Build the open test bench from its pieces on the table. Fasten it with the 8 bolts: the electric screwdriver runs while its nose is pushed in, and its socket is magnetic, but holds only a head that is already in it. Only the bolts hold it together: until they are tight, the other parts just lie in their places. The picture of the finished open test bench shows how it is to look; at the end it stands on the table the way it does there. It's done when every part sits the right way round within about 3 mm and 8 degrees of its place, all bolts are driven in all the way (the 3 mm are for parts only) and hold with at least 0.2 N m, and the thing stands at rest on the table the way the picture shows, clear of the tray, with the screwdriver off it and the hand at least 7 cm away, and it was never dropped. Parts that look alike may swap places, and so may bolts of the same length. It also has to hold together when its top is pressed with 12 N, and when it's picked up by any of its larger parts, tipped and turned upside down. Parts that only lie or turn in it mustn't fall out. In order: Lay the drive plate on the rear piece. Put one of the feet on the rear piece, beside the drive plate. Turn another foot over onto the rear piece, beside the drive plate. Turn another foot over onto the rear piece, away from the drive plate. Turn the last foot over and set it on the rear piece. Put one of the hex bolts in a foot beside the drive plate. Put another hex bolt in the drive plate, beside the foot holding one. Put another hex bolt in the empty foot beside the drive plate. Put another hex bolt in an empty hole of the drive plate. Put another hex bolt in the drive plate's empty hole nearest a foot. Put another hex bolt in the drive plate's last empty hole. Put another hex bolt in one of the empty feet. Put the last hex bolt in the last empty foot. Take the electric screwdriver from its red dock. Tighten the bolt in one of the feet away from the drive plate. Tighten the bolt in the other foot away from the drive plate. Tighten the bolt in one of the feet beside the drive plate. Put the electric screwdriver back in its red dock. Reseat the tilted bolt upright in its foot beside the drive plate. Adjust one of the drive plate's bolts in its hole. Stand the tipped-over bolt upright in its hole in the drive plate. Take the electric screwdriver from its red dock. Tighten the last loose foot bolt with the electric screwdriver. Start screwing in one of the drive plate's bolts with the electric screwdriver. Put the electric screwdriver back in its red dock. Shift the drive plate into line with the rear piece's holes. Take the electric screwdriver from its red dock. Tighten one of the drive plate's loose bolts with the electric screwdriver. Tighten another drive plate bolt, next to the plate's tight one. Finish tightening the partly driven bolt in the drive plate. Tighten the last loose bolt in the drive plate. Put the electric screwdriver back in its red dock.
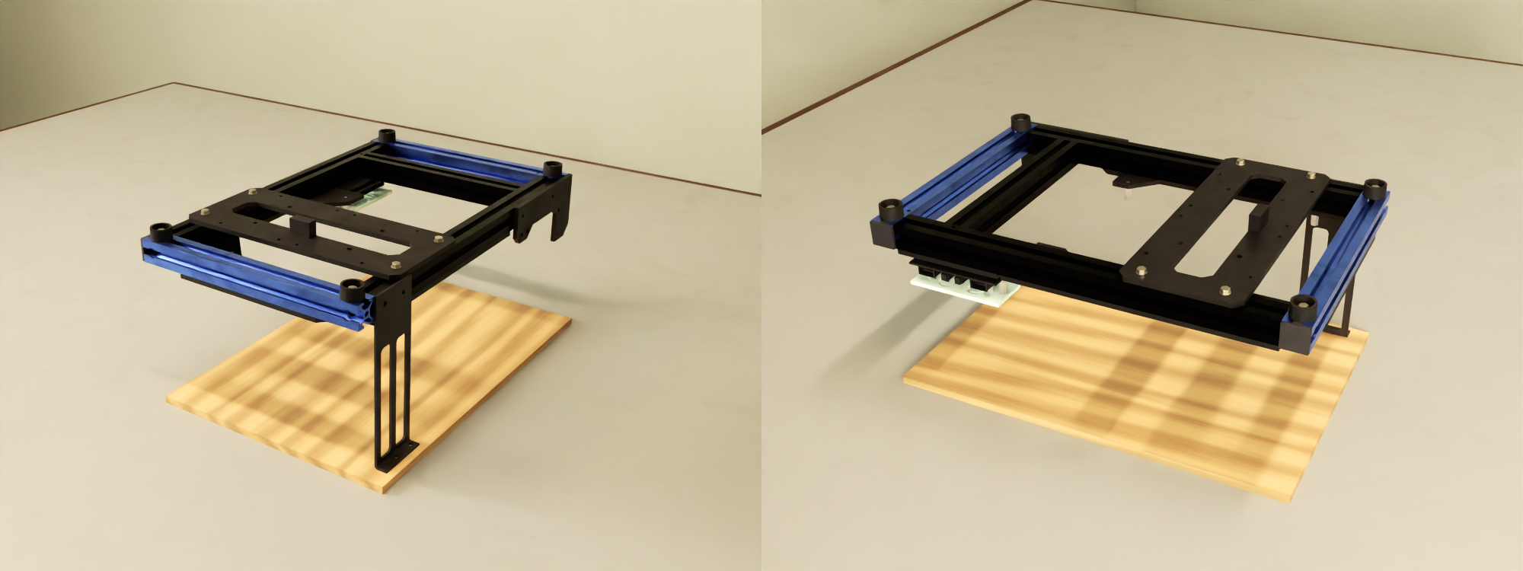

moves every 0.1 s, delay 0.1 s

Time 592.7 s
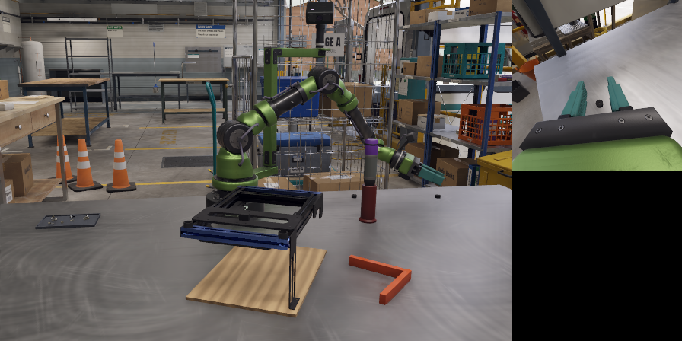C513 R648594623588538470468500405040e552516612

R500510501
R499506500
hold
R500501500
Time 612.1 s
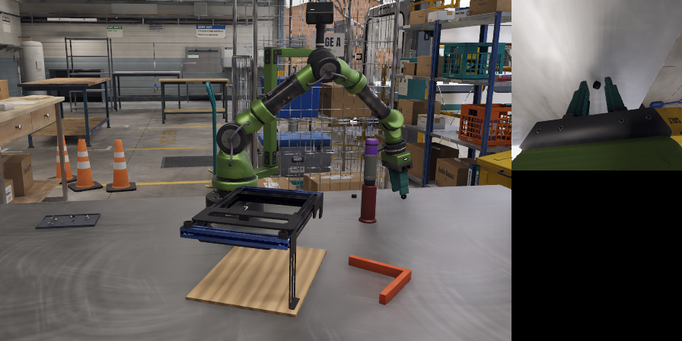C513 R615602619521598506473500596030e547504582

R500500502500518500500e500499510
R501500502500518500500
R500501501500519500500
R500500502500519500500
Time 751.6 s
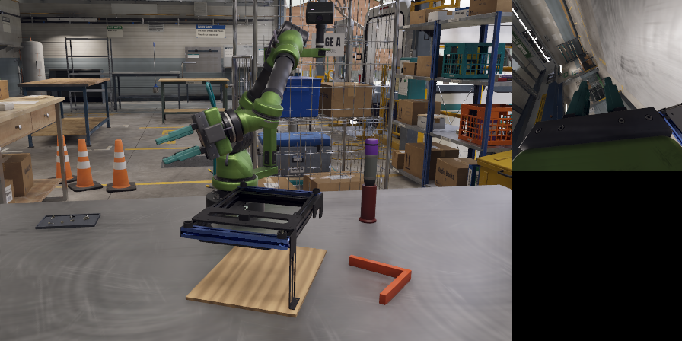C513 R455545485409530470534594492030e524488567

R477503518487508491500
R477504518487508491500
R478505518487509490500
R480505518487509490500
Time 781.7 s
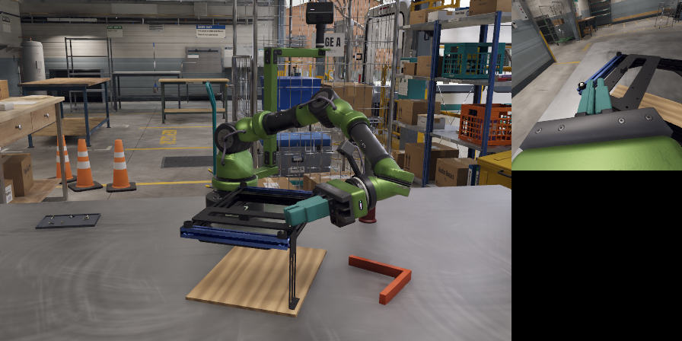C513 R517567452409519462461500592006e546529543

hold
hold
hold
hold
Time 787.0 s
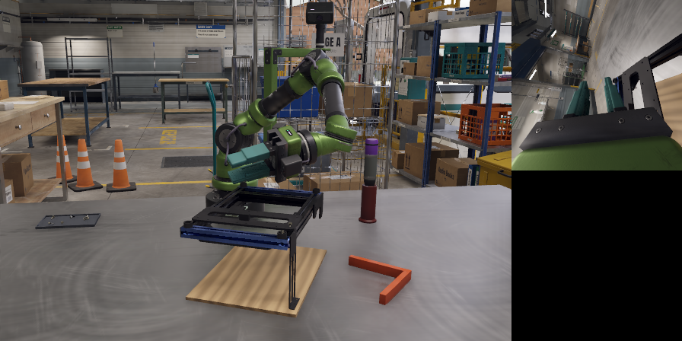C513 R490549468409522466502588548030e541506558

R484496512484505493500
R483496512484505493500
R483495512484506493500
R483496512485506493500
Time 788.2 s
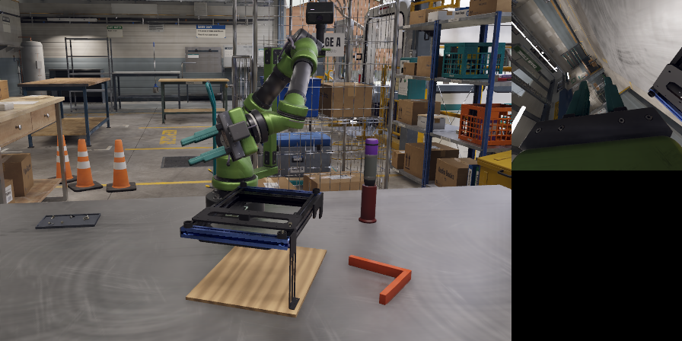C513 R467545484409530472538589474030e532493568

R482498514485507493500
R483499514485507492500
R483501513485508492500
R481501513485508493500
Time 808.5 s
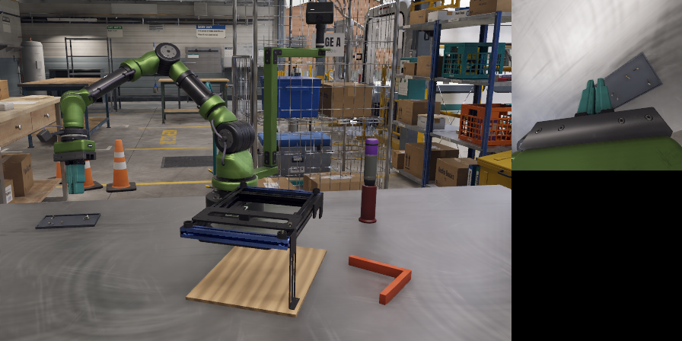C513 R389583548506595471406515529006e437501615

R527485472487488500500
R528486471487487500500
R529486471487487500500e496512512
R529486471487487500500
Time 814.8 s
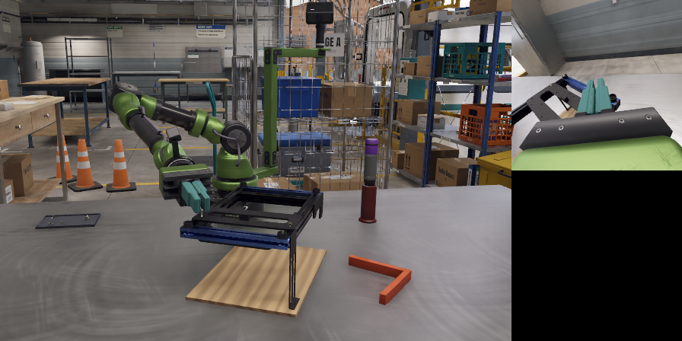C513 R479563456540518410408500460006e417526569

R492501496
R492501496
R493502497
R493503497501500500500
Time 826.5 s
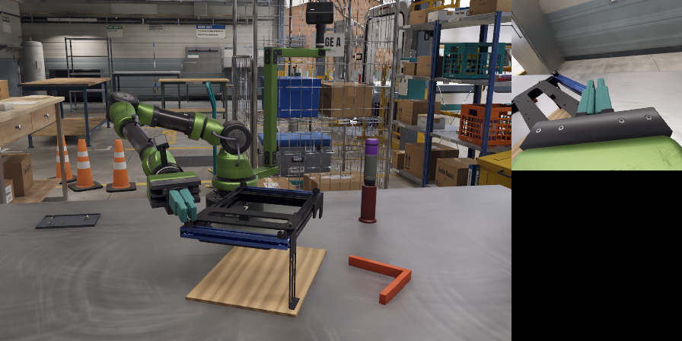C513 R474567454540519410409500460006e415532570

hold
hold
R499498500
R498493501500500501500
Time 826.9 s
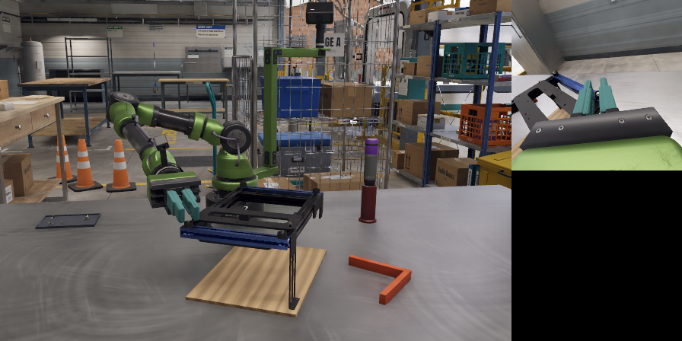C513 R474567454540519410409500460015e415532570

R494490504501500502500
R484495512504500506500
R473504520507501509515
R465514528510501511500
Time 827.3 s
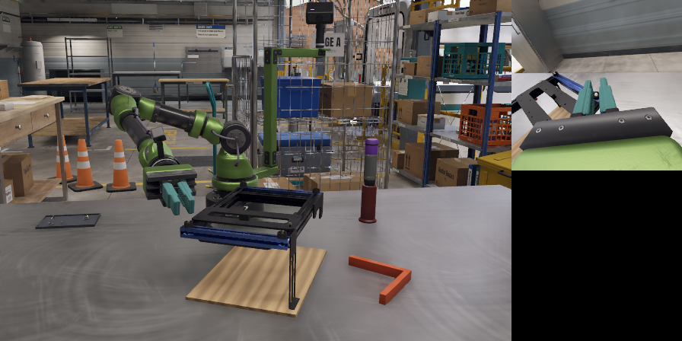C513 R470564456539523411409497460015e416526574

R461520533512500513500
R461520533512500513500
R461518533512500511500e508485528
R461516535512500510500
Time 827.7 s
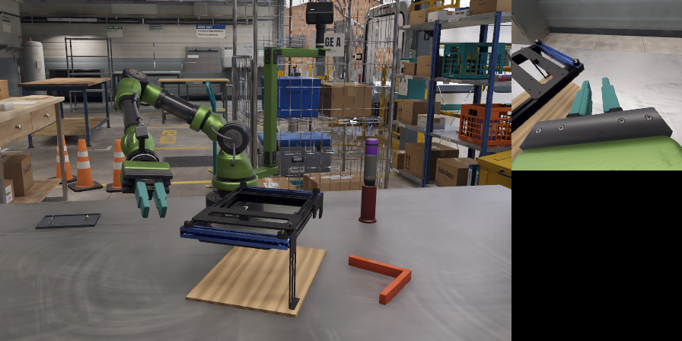C513 R454571470532544416410487459029e419516588

R461515536512501510500e509489526
R461515536513501509500
R460516536513501508500
R460515538513500508500
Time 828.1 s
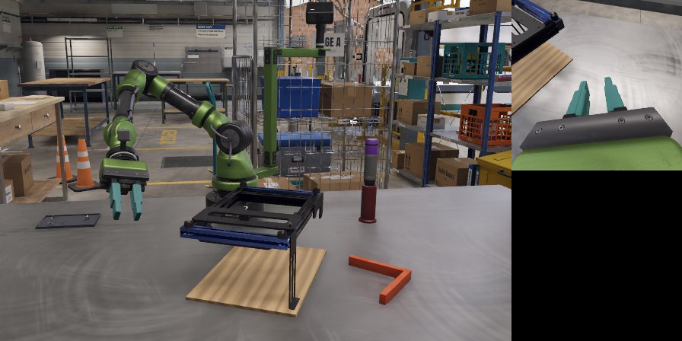C513 R436578485523563425412481457030e423512600

R460514540513500507500
R460514540513501505500e507496514
R460513539513501505500
R461513538513501504500
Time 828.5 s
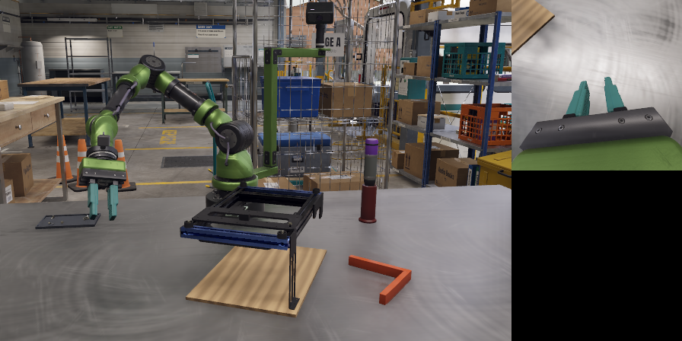C513 R418585503515578439413481454030e426509607

R462513539513502503500
R463513541513502503500e502499504
R463511544513502502500
R465509545512503501500
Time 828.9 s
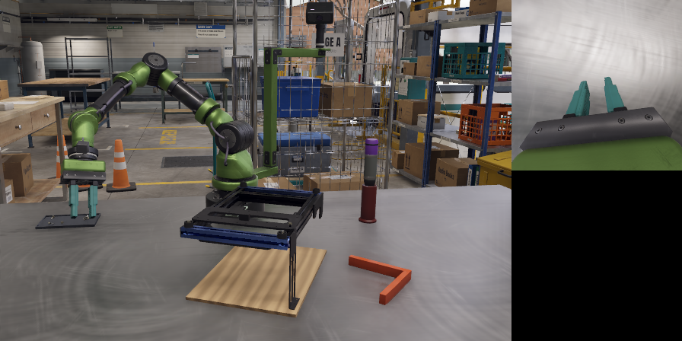C513 R401590520509589455413485453030e428508610

R466508544512503501500
R467508544512503500500
R469507542511504499500
R473508535509504499500
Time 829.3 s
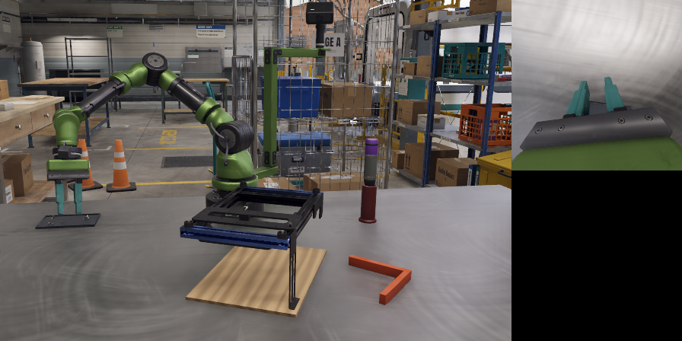C513 R385594540507596472411493455030e428508610

R479508526507503499500
R487509517505502499500
R493510510
R497509505
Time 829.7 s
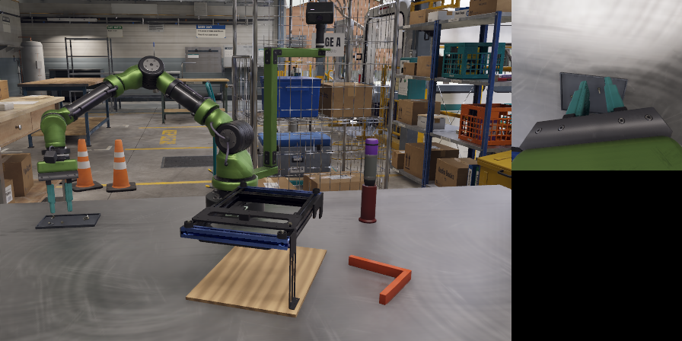C513 R376598553508598482409500459030e426510609

R500507502
hold
hold
hold
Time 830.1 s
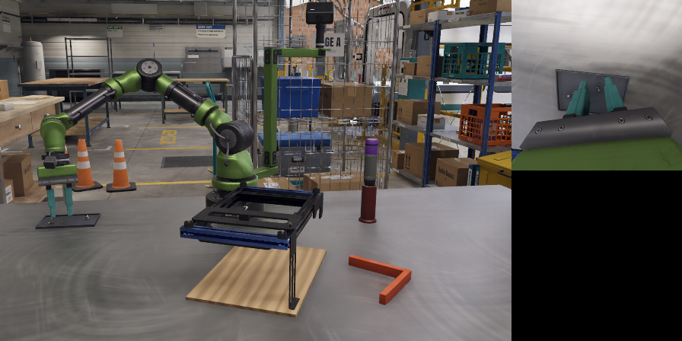C513 R375601554508598483409500459030e425512609

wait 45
R500501500500500500483
R500502500
R500502500
R500503500500499500500
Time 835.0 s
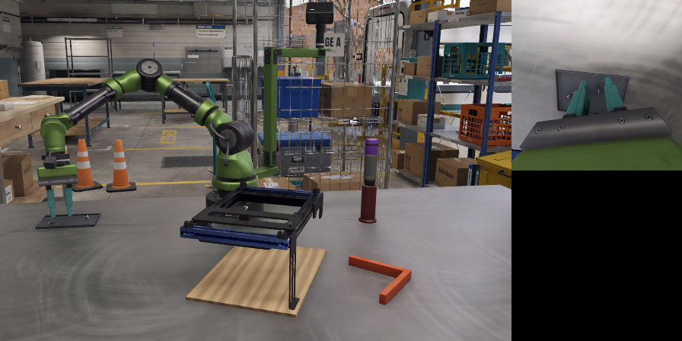C513 R375601554508598483409500459030e425512609

R500505500
R501506500
R501506500
R500506500500499500500
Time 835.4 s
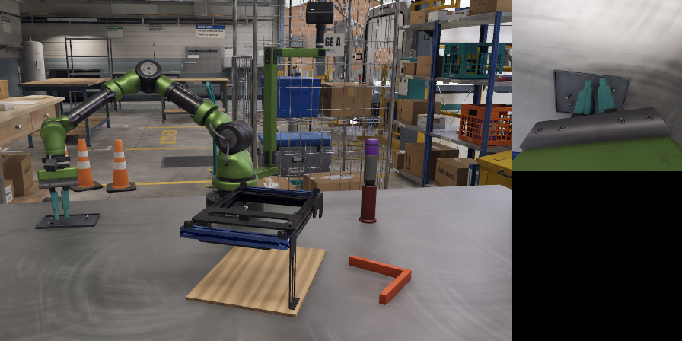C513 R376603554508598483409500458013e424513609

R499506500
R500505501
R500503501
R500502500
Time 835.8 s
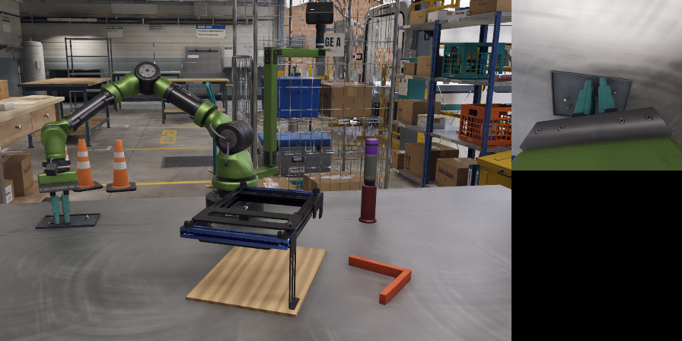C513 R376606554508598483410500457013e424514609

hold
R500501500
R500501500500500500487
hold
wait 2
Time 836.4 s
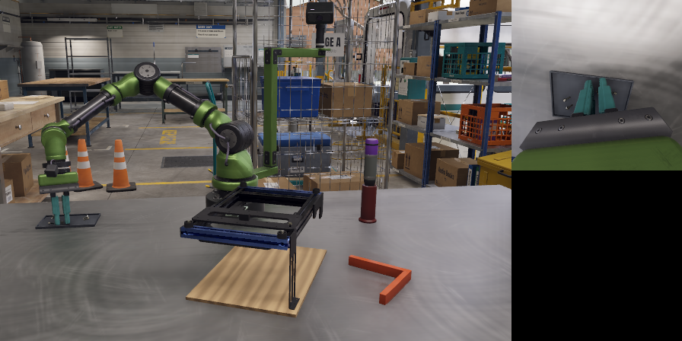C513 R376606554508598483410500457012e423514609

hold
hold
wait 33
R500499500
R500493499500499500500
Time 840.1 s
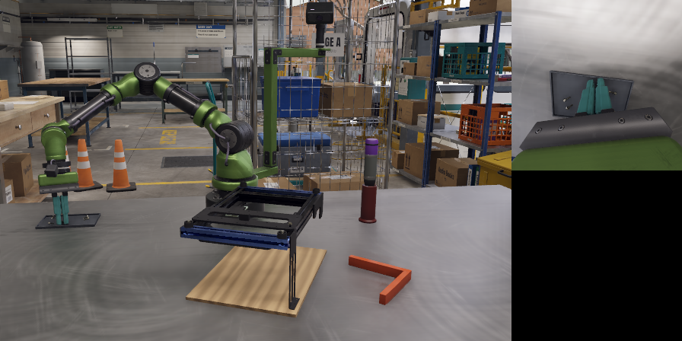C513 R376606554508598483410500457006e423514609

R500487497500498502500
R503484495500494505500
R507483493500490507500
R509483491500488509500
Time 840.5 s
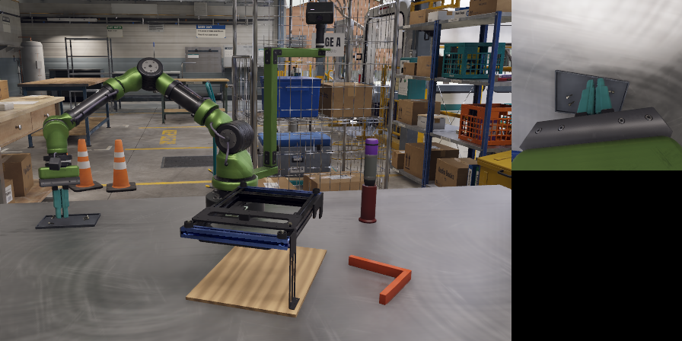C513 R377600552504598483413495451006e426511609

R510485489501487510500
R511486488501486511500
R512485487502485511500e514484499
R512485488502486511500
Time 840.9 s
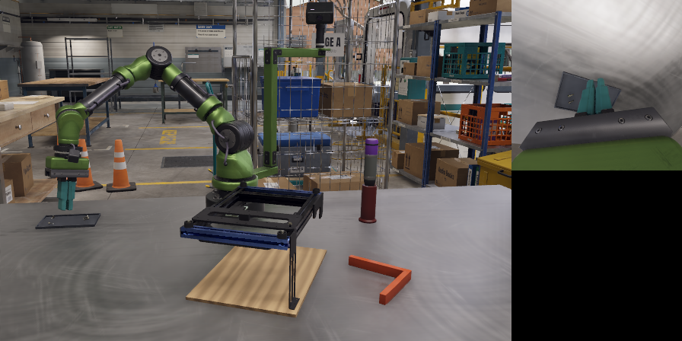C513 R381594548491598484427483434006e432503609

R512486488503486511500
R513487488503486511500
R514487488504486510500
R514487489504486510500
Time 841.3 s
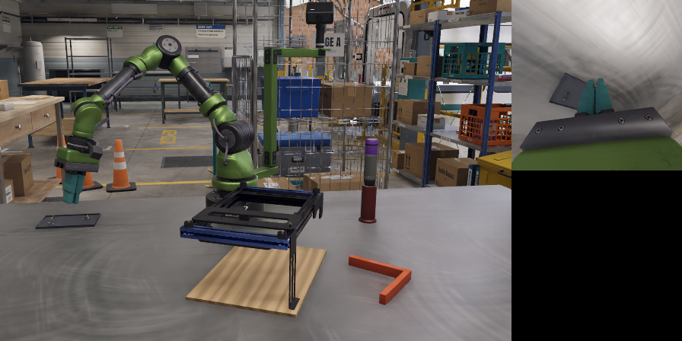C513 R387587542478596485447475419006e439496607

R515486488504486510500
R515486489505486511500
R515486490506486511500
R516487489506487510500
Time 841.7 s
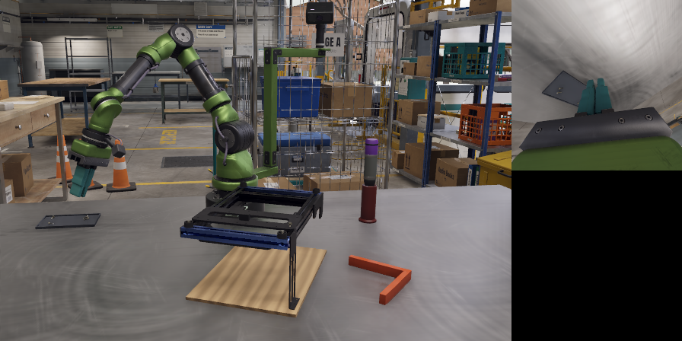C513 R394581537465593486470475408006e447488603

R516488489507487510500
R517488489507487510500
R517488489507487510500
R517488489508487510500
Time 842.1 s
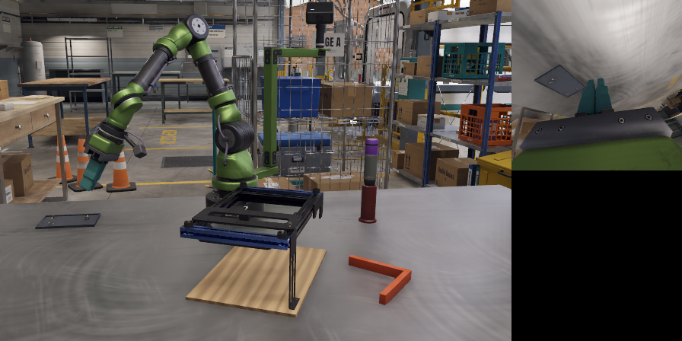C513 R401575532454588487493481402006e458482597

R518487488508487510500
R518488488508488510500
R518489488509488510500
R518489487509488509500e523496489
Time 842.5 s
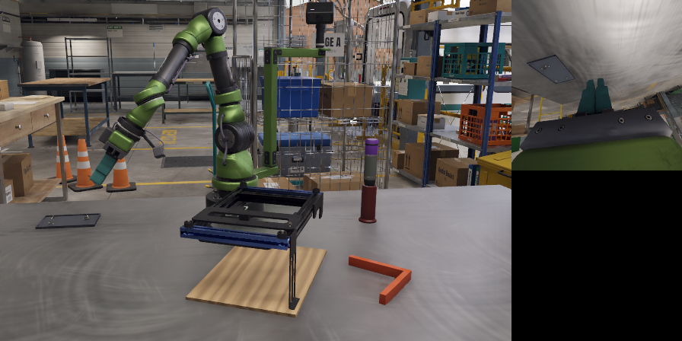C513 R409570527443581487514495401006e471477590

R519489488510488509500
R519489488510489510500
R519490488510489510500
R520490487511489509500
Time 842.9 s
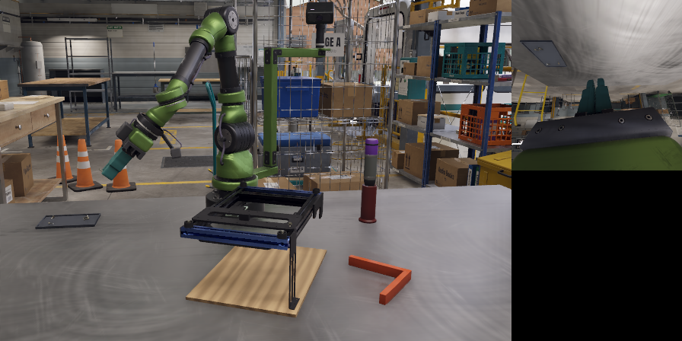C513 R418565522433573488531513406006e480476586

R520490487511489509500
R520490487511489509500
R520491488511489509500
R521492487512490510500
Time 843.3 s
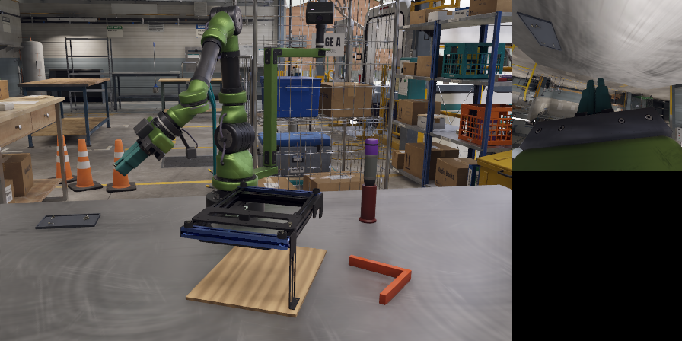C513 R427561516425565487544534417006e483476584

R522493486512490510500
R521493486512490509500
R521493486512491509500
R522493486512491509500
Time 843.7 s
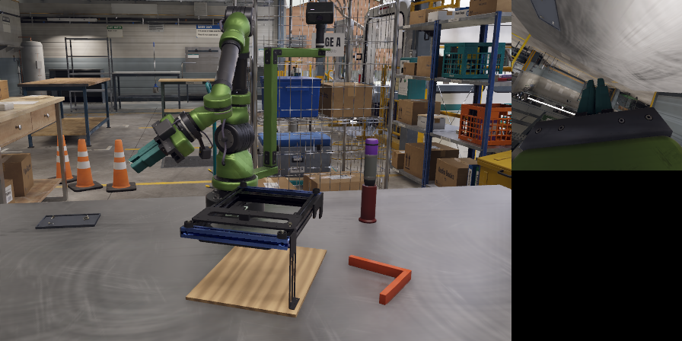C513 R436557510418556486549555432006e492476578

R522493487513491509500
R522494487513491509500
R521496487513491509500
R521496487514492509500
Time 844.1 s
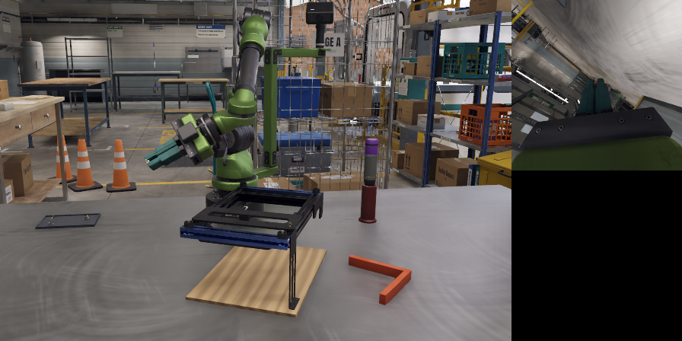C513 R446555504413546485547573451006e502479573

R522496487514492509500
R522497486513492508500
R521498486513493508500
R521497487514493509500
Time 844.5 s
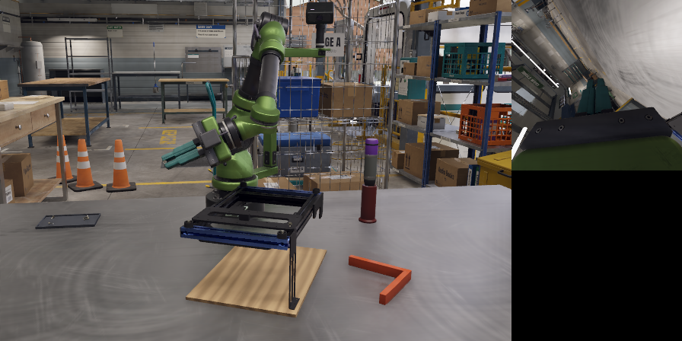C513 R456553498409538483541587474006e512482569

R522496488515493509500
R522496487515493509500
R522497487514493509500
R521499488514493509500
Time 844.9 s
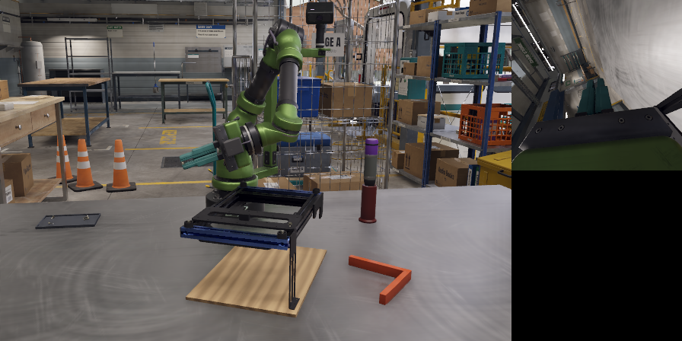C513 R466552493406529480529596499006e521487566

R520500488514494508500
R519501487515494508500
R520500488515494509500
R521499489515494509500
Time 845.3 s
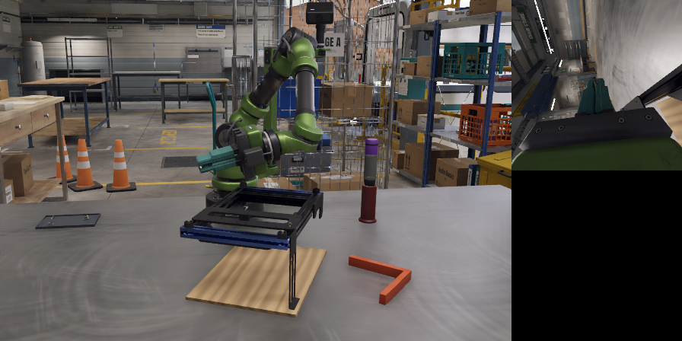C513 R475552487405521477515596523006e528492563

R522500489515494508500
R522501488515495508500
R522501488515495509500
R522503489515495509500
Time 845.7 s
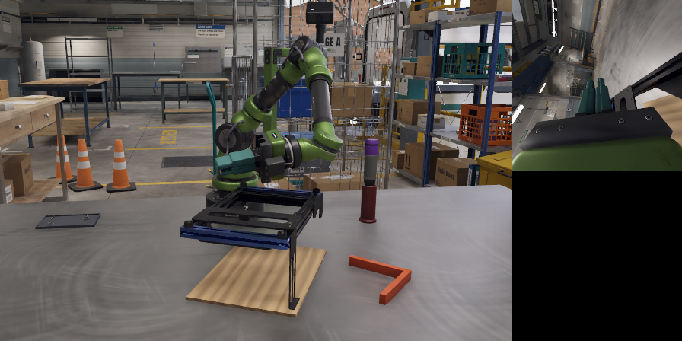C513 R485552482405514473500589545006e535498561

R522504489515495508500
R521503490515496508500
R520503490516496508500
R520503489516496508500
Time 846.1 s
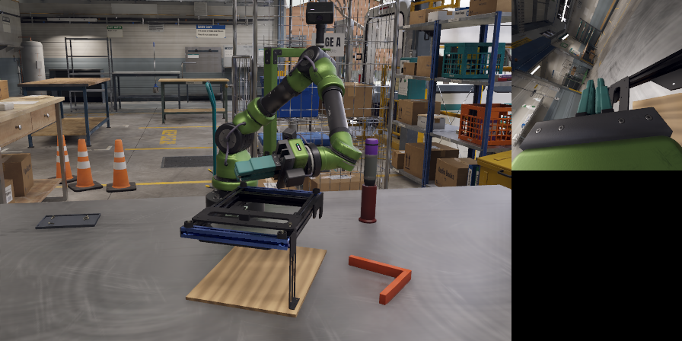C513 R495553478405508469485575564006e540504560

R520503489515496508500
R520503490515496508500
R520503491516496509500
R520503491516496509500
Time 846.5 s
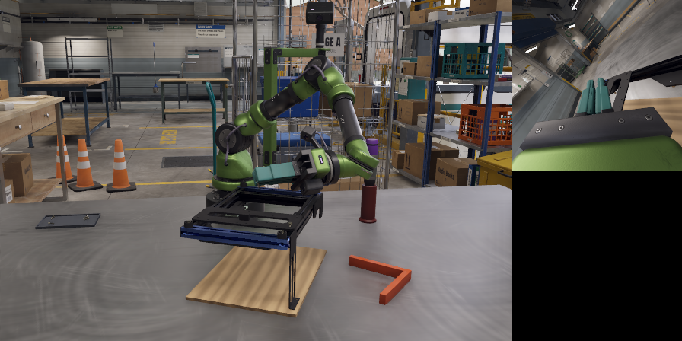C513 R504555473407504465473555579006e544510558

R520503491516496508500
R519505491516496508500
R519507492516497508500
R519508492516497508500
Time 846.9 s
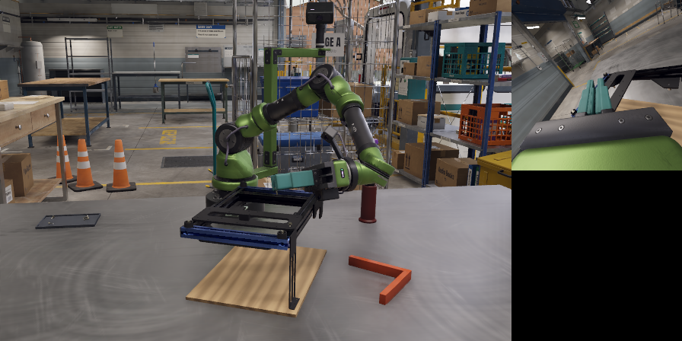C513 R512557470408501460462530588006e547515557

R518508492515497507500
R514508493513498506500
R510508495510498505500
R507507497507498504500
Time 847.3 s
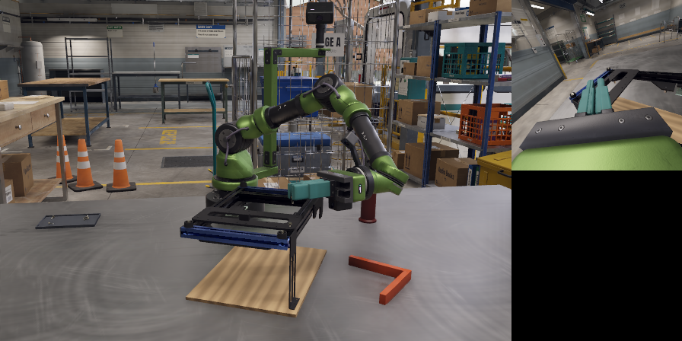C513 R520560466410500457457506590006e549521555

R505507499504499502500
R502507500
R500505499
R500502499500500500500
